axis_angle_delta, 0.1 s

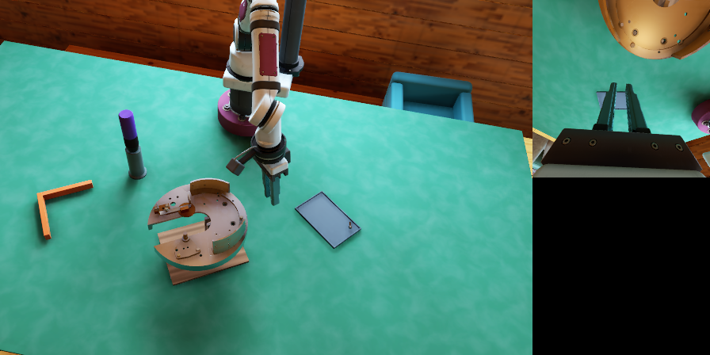R 406 134 170, 0 12 -99, -76 -65 -8, 16. Camera 1067 175 1042, -63 -6 -77, -18 98 7

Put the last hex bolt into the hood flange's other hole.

position: -1.3 2.4 -1.0; rotation: -0.43 -0.54 0.73 9.0
